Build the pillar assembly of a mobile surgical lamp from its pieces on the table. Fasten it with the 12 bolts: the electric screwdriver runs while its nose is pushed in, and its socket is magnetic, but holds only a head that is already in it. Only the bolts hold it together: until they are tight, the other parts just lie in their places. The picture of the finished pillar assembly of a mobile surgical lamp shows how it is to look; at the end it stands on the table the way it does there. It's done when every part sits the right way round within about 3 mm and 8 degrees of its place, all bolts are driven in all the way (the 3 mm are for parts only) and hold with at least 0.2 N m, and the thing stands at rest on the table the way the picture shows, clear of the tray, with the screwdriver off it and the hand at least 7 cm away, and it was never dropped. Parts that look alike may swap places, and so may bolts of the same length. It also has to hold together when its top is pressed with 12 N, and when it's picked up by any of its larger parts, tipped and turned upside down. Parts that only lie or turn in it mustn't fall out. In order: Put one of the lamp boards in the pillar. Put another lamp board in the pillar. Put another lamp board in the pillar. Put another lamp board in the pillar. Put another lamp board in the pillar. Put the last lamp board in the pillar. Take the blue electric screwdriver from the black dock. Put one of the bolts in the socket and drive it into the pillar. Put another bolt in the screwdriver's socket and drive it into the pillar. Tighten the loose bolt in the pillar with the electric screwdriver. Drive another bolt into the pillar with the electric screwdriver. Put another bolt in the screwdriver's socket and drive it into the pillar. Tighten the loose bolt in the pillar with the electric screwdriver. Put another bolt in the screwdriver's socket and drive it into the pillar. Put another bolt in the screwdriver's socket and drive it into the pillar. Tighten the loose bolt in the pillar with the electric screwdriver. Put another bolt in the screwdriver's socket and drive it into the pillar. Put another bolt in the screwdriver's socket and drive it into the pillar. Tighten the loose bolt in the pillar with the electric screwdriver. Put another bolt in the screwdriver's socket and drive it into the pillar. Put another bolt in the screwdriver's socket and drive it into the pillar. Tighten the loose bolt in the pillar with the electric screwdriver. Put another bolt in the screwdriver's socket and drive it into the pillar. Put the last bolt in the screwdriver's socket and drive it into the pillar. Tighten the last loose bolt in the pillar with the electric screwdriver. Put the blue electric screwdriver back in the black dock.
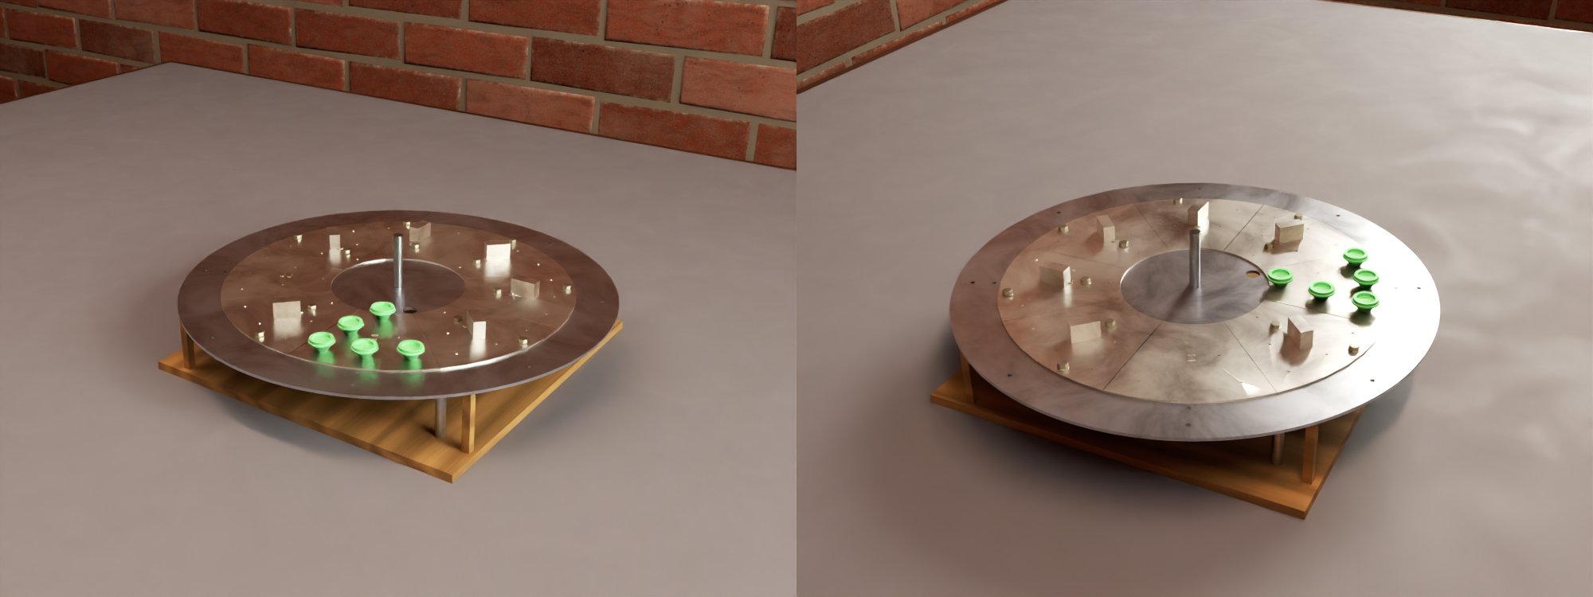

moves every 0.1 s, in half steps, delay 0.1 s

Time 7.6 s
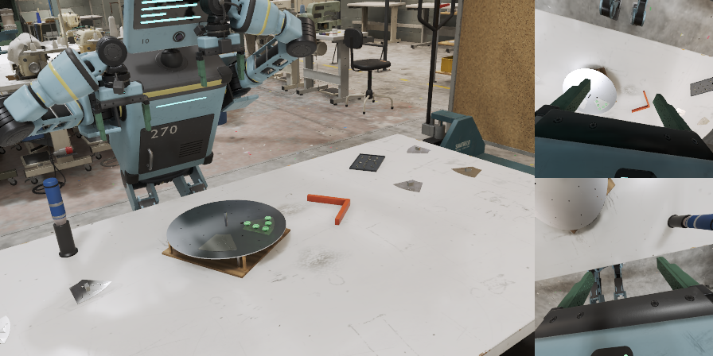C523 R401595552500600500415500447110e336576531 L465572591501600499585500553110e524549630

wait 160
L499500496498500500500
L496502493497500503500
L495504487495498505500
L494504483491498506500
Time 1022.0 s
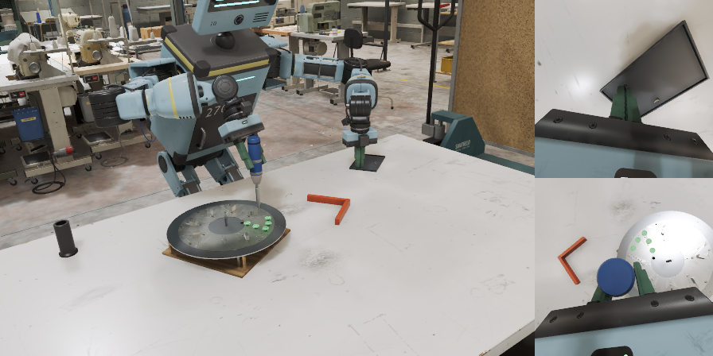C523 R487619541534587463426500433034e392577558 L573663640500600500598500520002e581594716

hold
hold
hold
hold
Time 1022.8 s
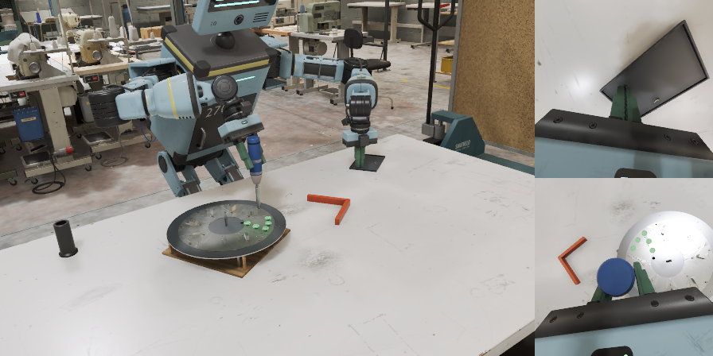C523 R487619541534586463426500433034e391578558 L573663640500600499598500520002e581594716

hold
hold
hold
hold
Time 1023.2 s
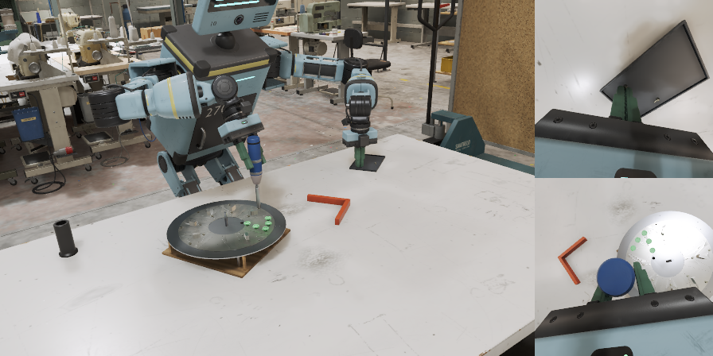C523 R487619541534586463426500433034e391578558 L573663640500600499598500520002e581594716

hold
hold
hold
hold
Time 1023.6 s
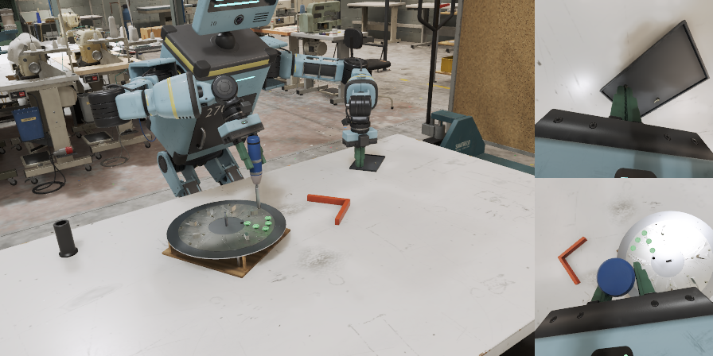C523 R487619541534586463426500433034e391578558 L573663640500600499598500520002e581594716

hold
hold
hold
R500500500
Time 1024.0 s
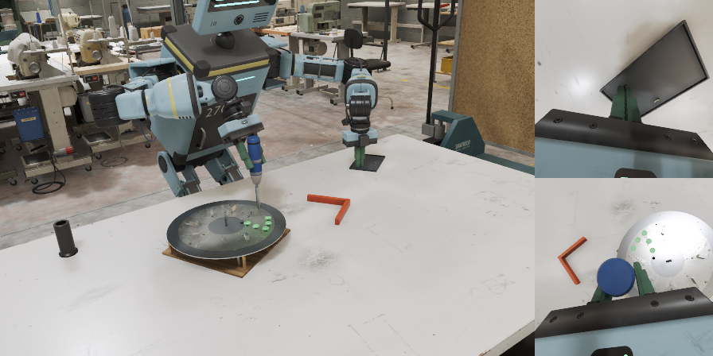C523 R487619541534586463426500433034e391578558 L573663640500600499598500520002e581594716

hold
hold
hold
hold
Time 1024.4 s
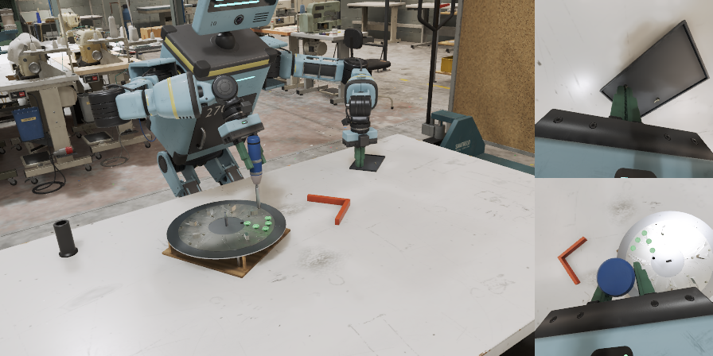C523 R487619541534586463426500433034e391577558 L573663640500600499598500520002e581594716

R500502500
R500506500
R500508500
R500510500
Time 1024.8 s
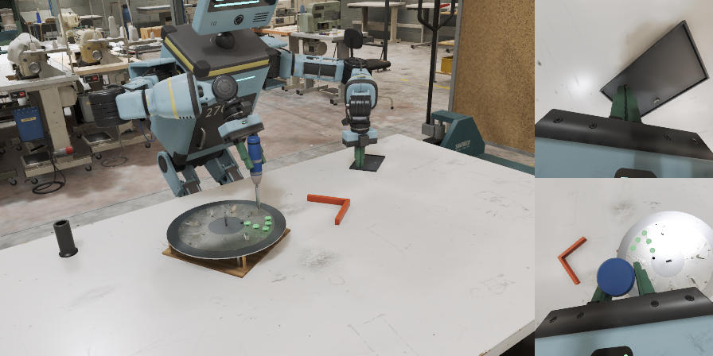C523 R487619541534586463426500433034e392578558 L573663640500600499598500520002e581594716

R500512500
hold
R500510500
R500510498
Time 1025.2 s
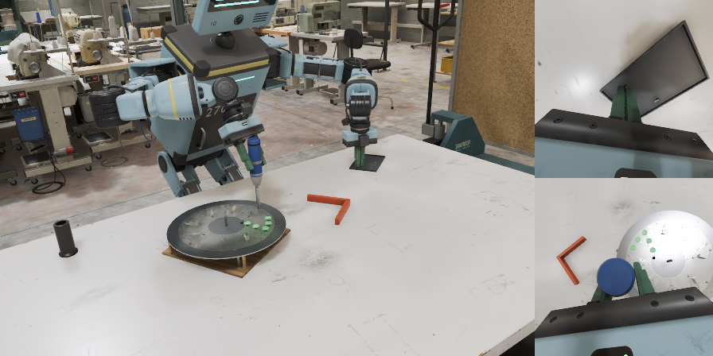C523 R487620541534586463426500433034e392578558 L573663640500600499598500520002e581594716

hold
hold
R500510500
hold
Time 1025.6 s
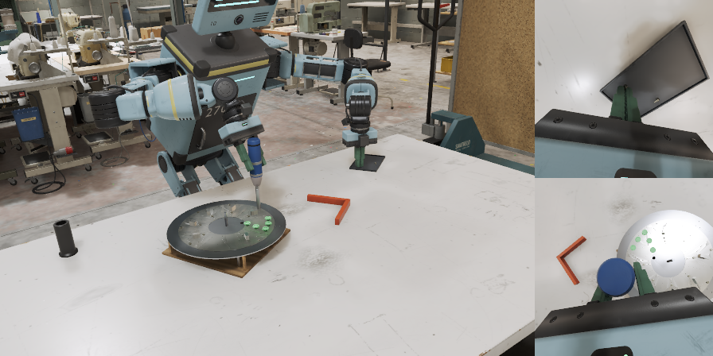C523 R487620541534586463426500433034e391578558 L573663640500600499598500520002e581594716

hold
hold
hold
hold
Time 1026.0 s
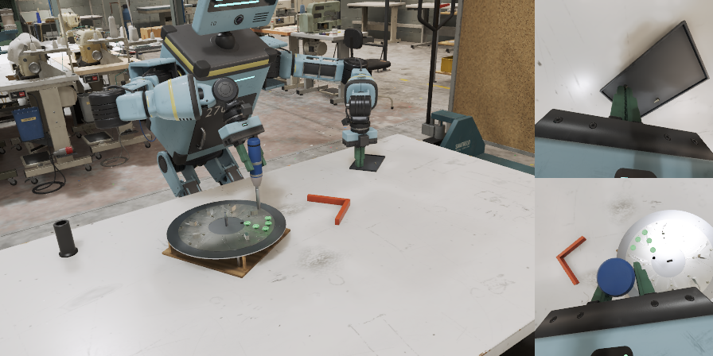C523 R487620541534586463426500433034e392578558 L573663640500600499598500520002e581594716

hold
R500510500
hold
hold
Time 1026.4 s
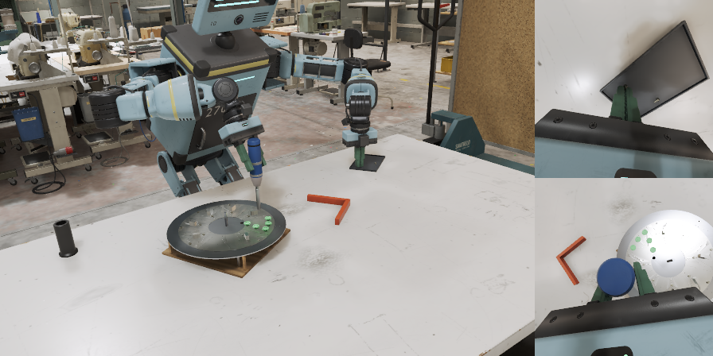C523 R487621541534586462426500433034e392578558 L573663640500600499598500520002e581594716

hold
hold
hold
R500506500
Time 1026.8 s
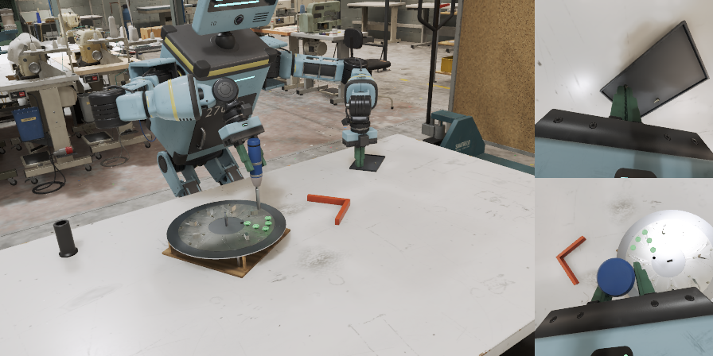C523 R487621541534586462426500433034e391578558 L573663640500600499598500520002e581594716

R500504500
R500500500
R500500500
hold
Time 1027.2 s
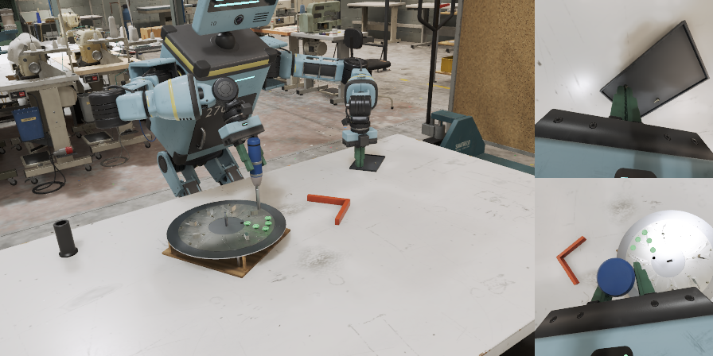C523 R487620541534586462426500433034e392578558 L573663640500600499598500520002e581594716

hold
hold
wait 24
R502502500
R502500500
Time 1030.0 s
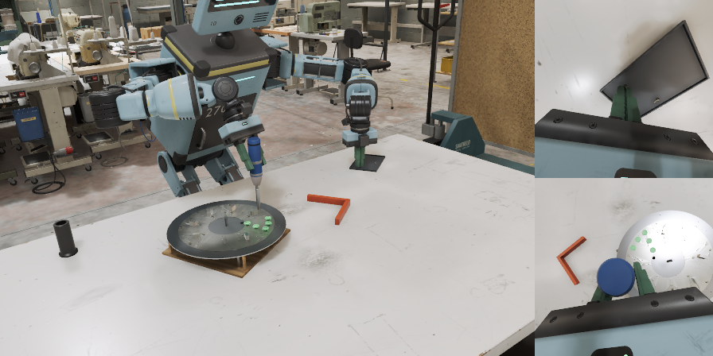C523 R487620541534586463426500433034e392578558 L573663640500600499598500520002e581594716

hold
R500498500
R500496498
R502496498
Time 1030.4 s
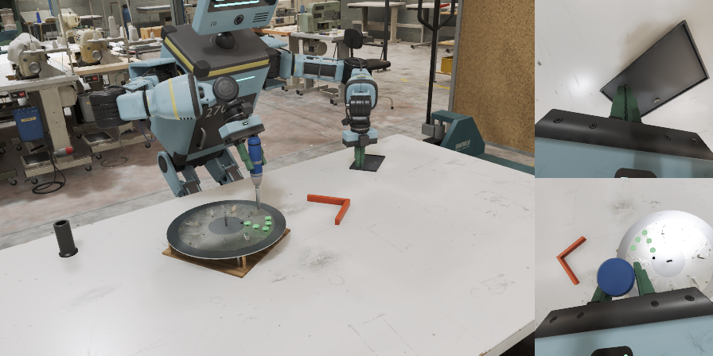C523 R487620541533587463426500433034e392578558 L573663640500600500598500520002e581594716

R502494500
hold
R500494502
R498492500
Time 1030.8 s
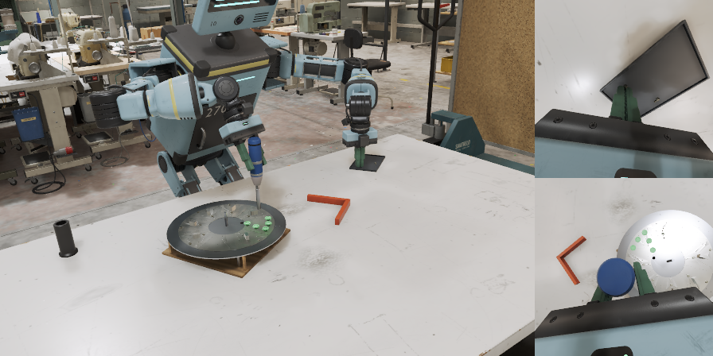C523 R487620541533587463426500433034e392578558 L573663640500600500598500520002e581594716

hold
hold
hold
R500500500
hold
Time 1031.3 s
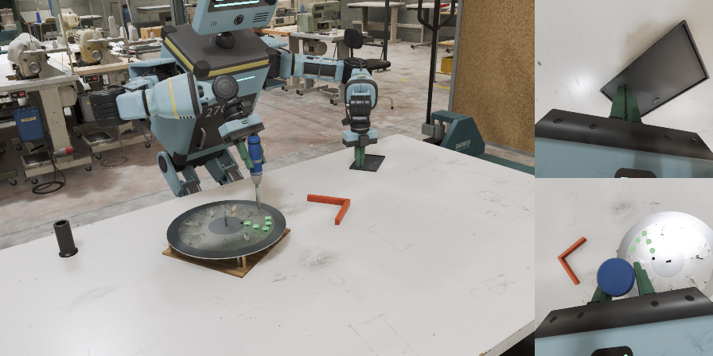C523 R487619541533587463426500433034e392578558 L573663640500600499598500520002e581594716

hold
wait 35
R500494500 L500498500
R500486500 L500490500
R500474500 L498476498498498500500
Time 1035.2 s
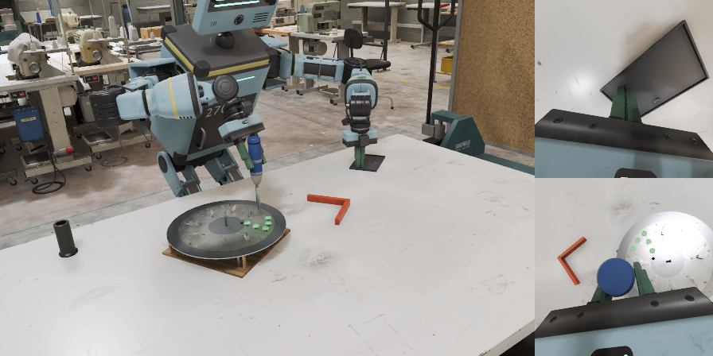C523 R487618541533587463426500433034e392578558 L573663640500600500598500520002e581594716

R498454502 L492460493497492505500
R503438505 L484452485492480510500
R514430519 L469458472486460521500
R530434534 L459470462482446531500
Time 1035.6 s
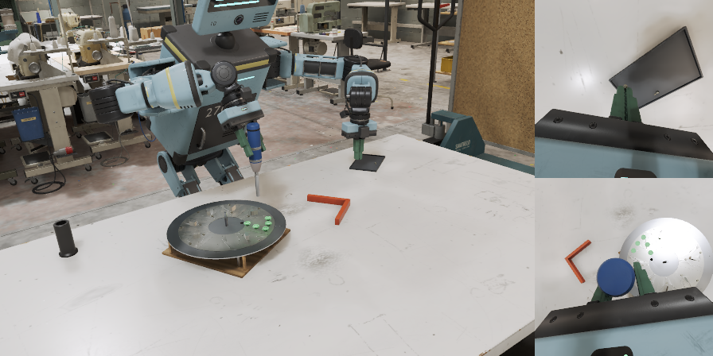C523 R488608542533587463426500433034e393574558 L571654637495600495595506531002e581592716

R545448554e553464501 L455480461483440536500
R554460568 L453482461485436542500
R557466573 L455482461489438545500
R557468573 L455480461492440549500
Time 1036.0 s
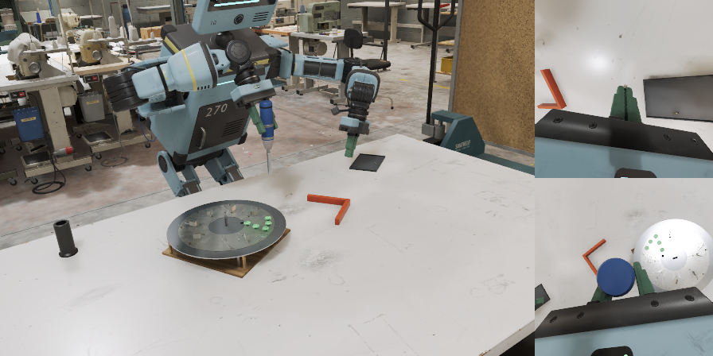C523 R498598554533587463426500433034e404567558 L561650629474593476565536567002e581594718

R559466571 L455474461495442552500
R558466569e572466519 L455472463497446554500e498514511
R558466569 L455468465502448557500
R559466571 L458464466505450560500
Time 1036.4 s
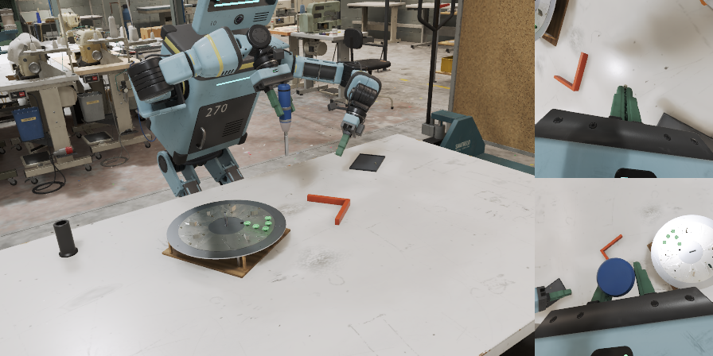C523 R510591570533587463426500433034e420561561 L551644620453578458514553584002e580599720

R559466573 L460462468507454562500
R557470573 L463460469510460563500
R552474570 L463456471513464567500
R549480565 L465456471515466568500
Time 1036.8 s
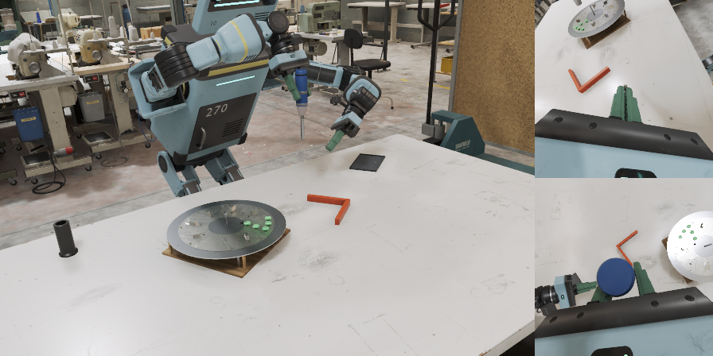C523 R523584585533587463426500433034e437555568 L542635613437555445462540583002e579603721

R541490555 L470456474514472564500
R535498548 L477460478512480557500
R532506542 L485470487509486543500
R529510539 L490482492506492525500e500506500
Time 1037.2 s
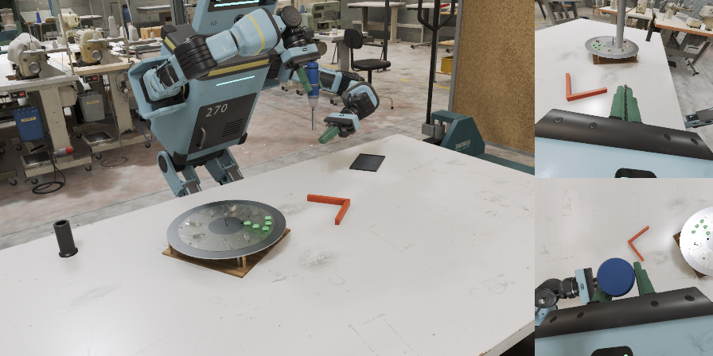C523 R532583597533587463426500433034e449552576 L536626608429531437435507576002e578609720

R526514535e528498525 L495492497503498512500
R521512528500500498500
R514508519
R506504511
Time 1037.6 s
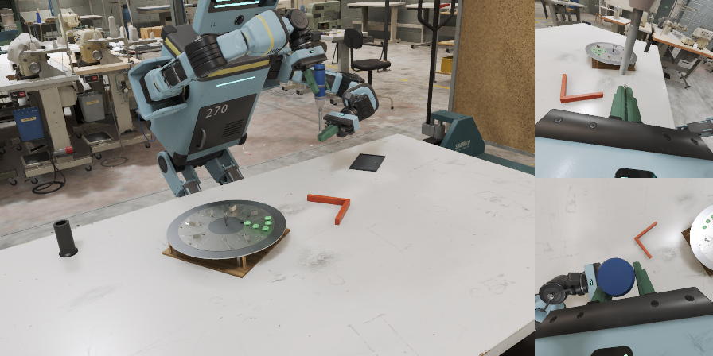C523 R537586604534586463426500433034e455551581 L535625607428526436433500575002e578610720

R503500503
hold
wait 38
R498500502
R497504503
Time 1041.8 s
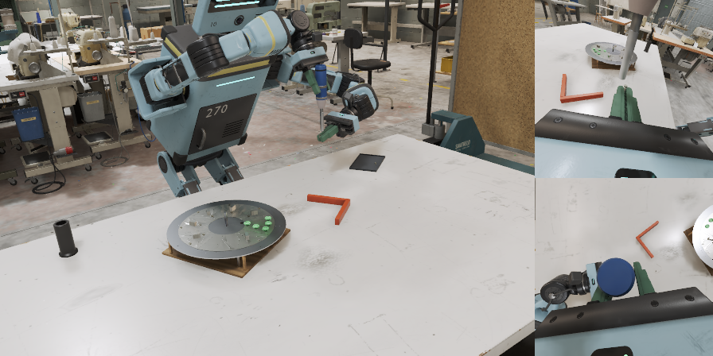C523 R538586605534586463426500433034e457552582 L535625607428526436434500575002e578610720

R493508506
R495510505
R497510503
R498510500
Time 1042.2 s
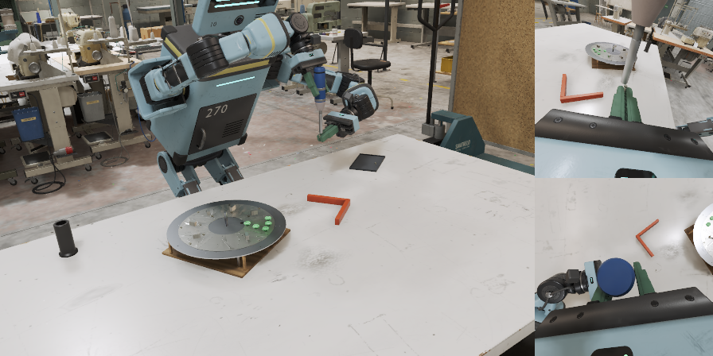C523 R537589606534586463426500433034e456552582 L535625607428526436434500575002e578610720

R498508500
hold
R500500500
hold
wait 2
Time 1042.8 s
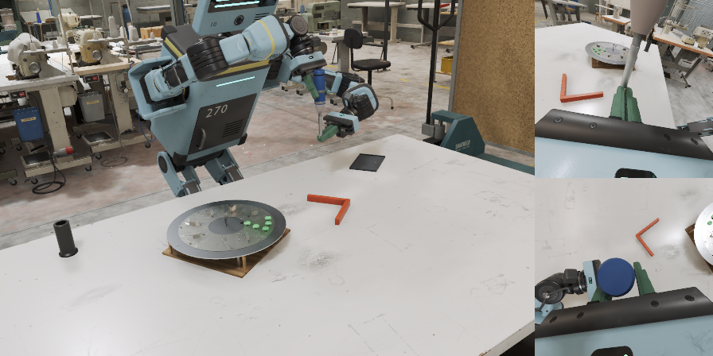C523 R537590606534586463426500433034e456553581 L535625607428526436434500575002e578610720

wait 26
R498500502
R495502505
R493502506
L500496500
R500500498
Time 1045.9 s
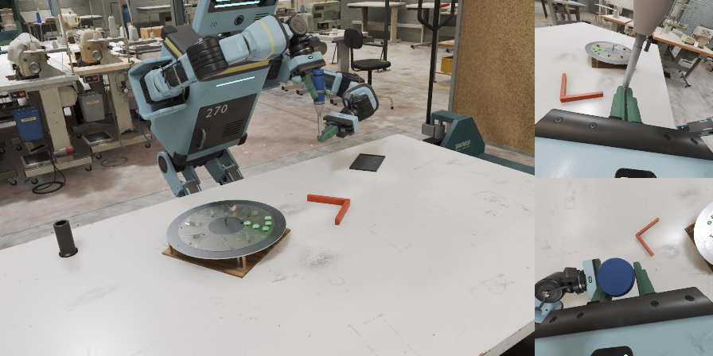C523 R536590606534586462426500433034e456553581 L535625607428526436434500575002e578610720

R502500498
R504502499
hold
R503500503
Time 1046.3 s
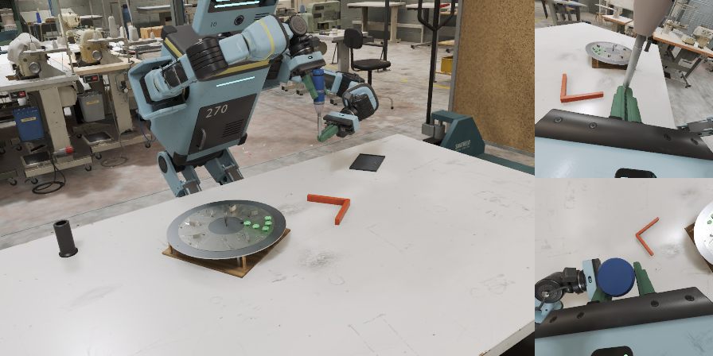C523 R536590606534587463426500433034e456553581 L535625607428526436433500575002e578610720

R501500504500500500500
R499500504
R497500503
hold
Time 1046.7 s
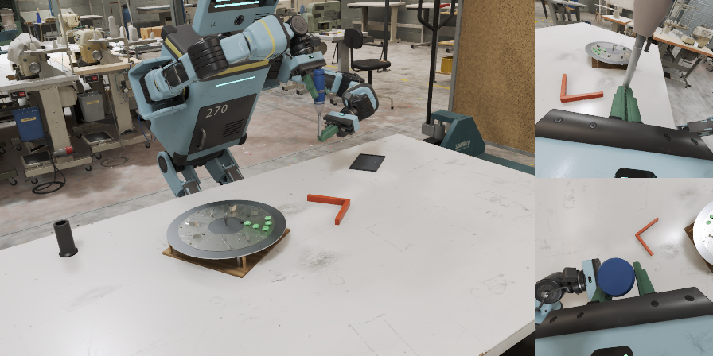C523 R536590607533586462426499433034e457553582 L535625608428526436434500575002e578610720

R498500498
hold
R502502500
hold
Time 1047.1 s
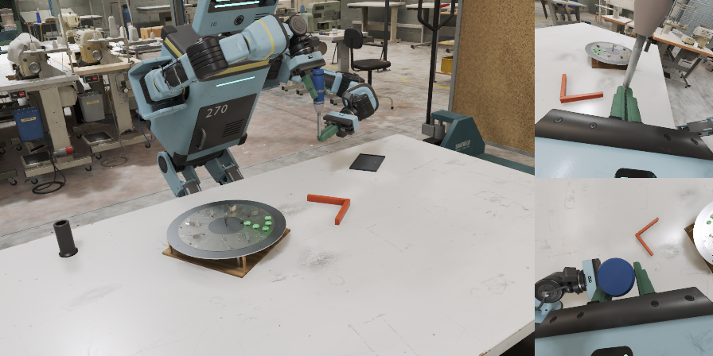C523 R536590606534586463426500433034e456553581 L535625607428526436434500575002e578610720

R500500502
hold
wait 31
R500504500
R500506500 L500500500
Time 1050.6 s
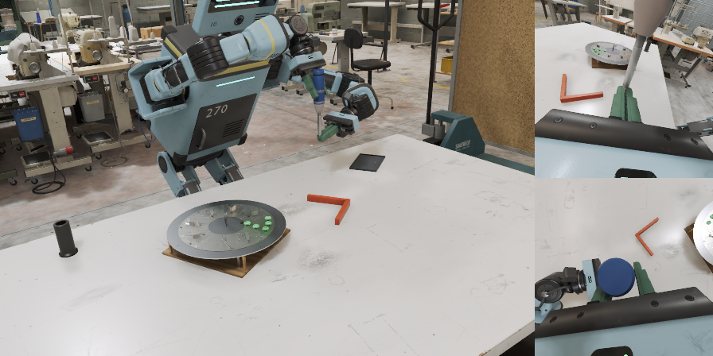C523 R536590607533586462426500433034e457553581 L535625607428526436434500575002e578610720

R500510500
R498510500 L498498500
R498508500 L498496500495500505500
R500506500 L498496500490500510500
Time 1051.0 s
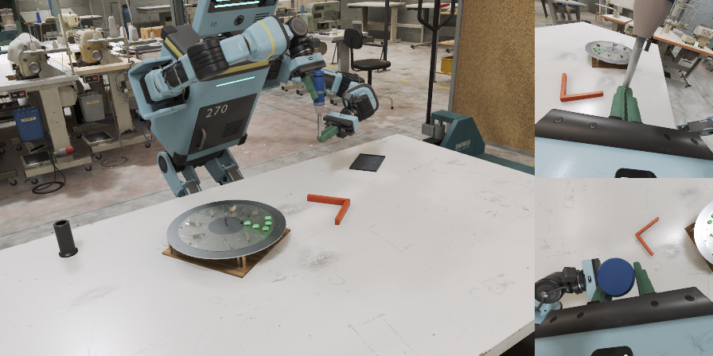C523 R536591607534586462426500433034e457554581 L535625608428527436434500575002e578610720

L500496498487500515500
L500496498483498518500
R500504500 L498496498483498518500
L498496498483500518500
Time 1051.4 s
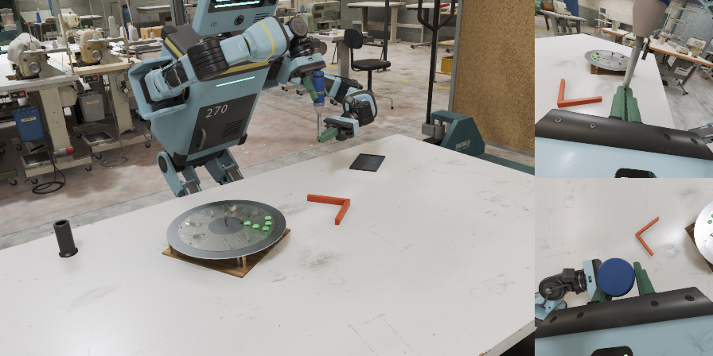C523 R536591607534586462426500433034e457554581 L535625607426514434433501574002e575617721

L498494498487500515500
L498496498492500510500
R500502500 L498496498495500505500
R500498500
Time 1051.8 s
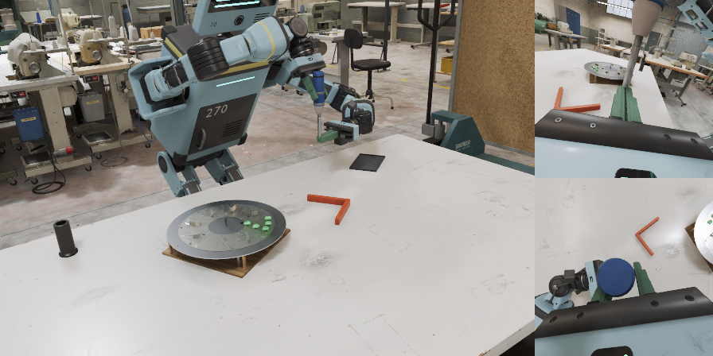C523 R536591607534586462426500433034e457554581 L535625607426501433433500574001e572623721

R500496500
R500494500
R500494500
hold
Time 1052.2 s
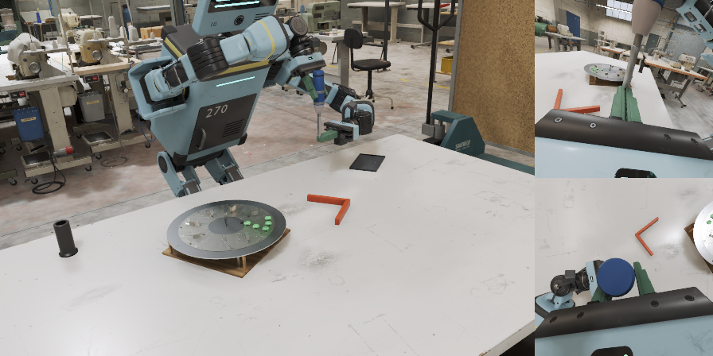C523 R536591606533586462426500433034e457553581 L535625607426500433433501574001e572624721

R498496502
hold
hold
hold
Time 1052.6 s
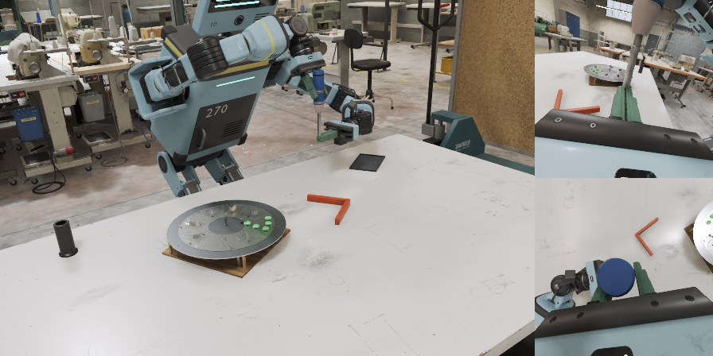C523 R536590607533586462426500433034e457553581 L534624607426500433433501574001e572624721

hold
hold
hold
hold
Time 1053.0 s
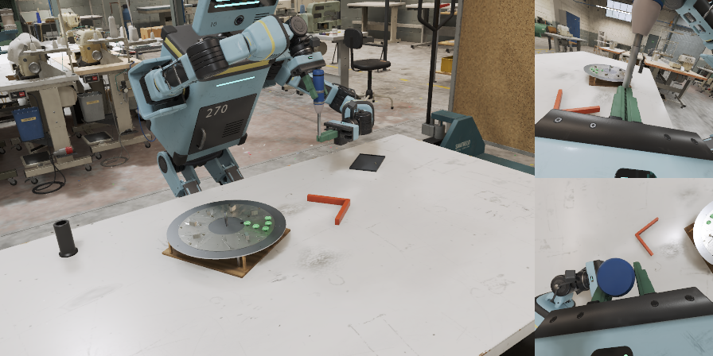C523 R536590606533586462426500433034e457553581 L534624607426500433433501574002e571624721

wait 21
L500504500502500500514
L500504500502500500509
hold
hold
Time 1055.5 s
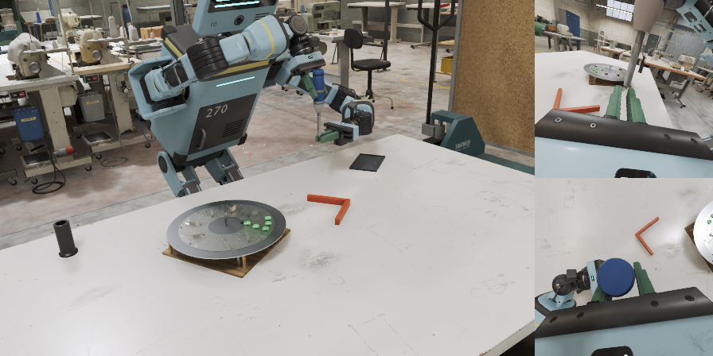C523 R536590607534587463426500433034e457553581 L534625607426500433433500574011e571624721

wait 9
R500498500
hold
hold
hold
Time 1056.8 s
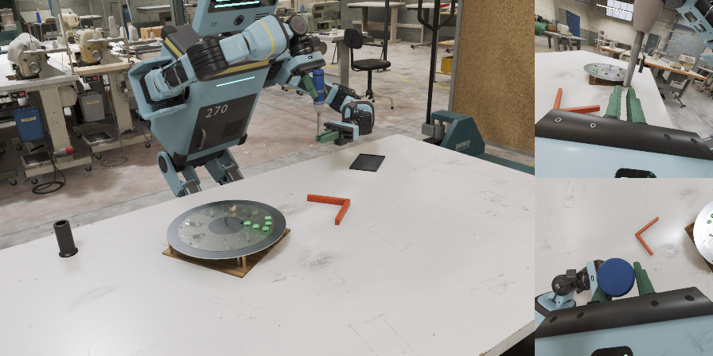C523 R536590607533587463426500433034e456553581 L534625607426500433433500574011e572624721

hold
hold
hold
hold
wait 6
